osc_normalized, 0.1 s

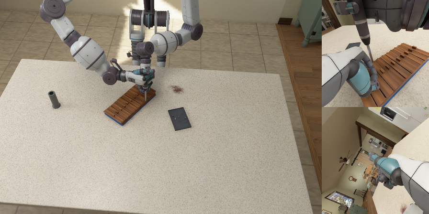R 537 102 245, -57 81 11, 82 58 -3, 0, tips 87 116 98, 31 48 84, 7 45 75. L 518 4 39, 22 -31 -93, -81 -59 0, 0, tips 24 -49 133, 28 -65 135, 8 -54 87. Base. Camera 1721 210 1376, -63 -4 -77, -8 100 1

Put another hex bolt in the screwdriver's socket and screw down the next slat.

[0.000, 0.000, -0.002, 0.000, 0.000, 0.000, 1.00, 0.000, 0.000, 0.000, 0.000, 0.000, 0.000, 0.000, 0.000, 0.000, 0.000, 0.000, 0.000, 0.000, 0.000, 0.000, 1.00, 0.000, 0.000, 0.000, 0.000, 0.000, 0.000, 0.000, 0.000, 0.000, 0.000, 0.000, 0.000]
